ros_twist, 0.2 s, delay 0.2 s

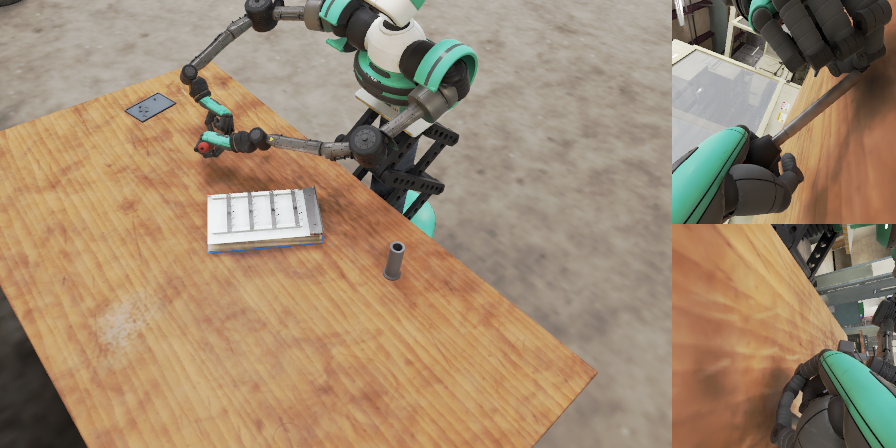R 517 -303 6, 39 39 -83, -70 72 1, 0, tips 18 40 106, 20 50 107, 7 45 65, -10 42 57, -22 41 52. L 635 -235 25, 64 -22 -73, -23 86 -46, 0, tips 35 -64 103, 20 -38 68, 5 -36 68, -9 -32 63, -22 -31 61. Base. Camera 1183 938 1115, -48 -48 -74, -75 66 6

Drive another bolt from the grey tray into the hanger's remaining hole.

right_twist: {linear: {x: 0.000, y: 0.000, z: 0.000}, angular: {x: 0.00, y: 0.00, z: 0.00}}
right_gripper: {position: 0.000}
right_thumb: {thumb_x: -0.001, thumb_y: -0.005, thumb_z: 0.003}
right_index: {index_x: -0.004, index_y: 0.006, index_z: 0.006}
right_middle: {middle_x: 0.000, middle_y: -0.002, middle_z: 0.006}
right_ring: {ring_x: 0.000, ring_y: -0.001, ring_z: 0.006}
right_little: {little_x: 0.001, little_y: -0.005, little_z: 0.006}
left_twist: {linear: {x: 0.009, y: 0.008, z: 0.005}, angular: {x: 0.00, y: 0.00, z: 0.00}}
left_gripper: {position: 0.000}
left_thumb: {thumb_x: 0.000, thumb_y: 0.000, thumb_z: 0.000}
left_index: {index_x: 0.000, index_y: 0.000, index_z: 0.000}
left_middle: {middle_x: 0.000, middle_y: 0.000, middle_z: 0.000}
left_ring: {ring_x: 0.000, ring_y: 0.000, ring_z: 0.000}
left_little: {little_x: 0.000, little_y: 0.000, little_z: 0.000}
cmd_vel: {linear: {x: 0.000, y: 0.000}, angular: {z: 0.00}}
